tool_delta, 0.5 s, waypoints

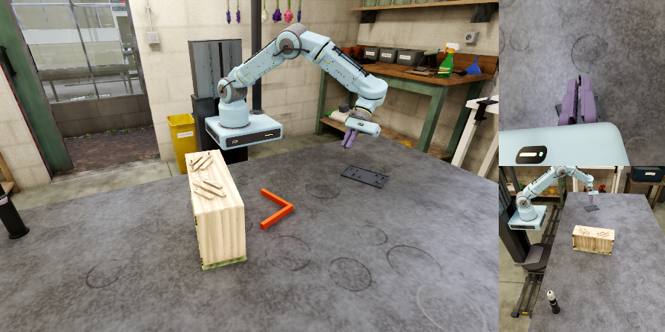R 317 367 819, -47 77 -42, -68 -1 74, 6. Base. Camera 521, -1 48 88, 100 2 0

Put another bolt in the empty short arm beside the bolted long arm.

R673561547493456513494
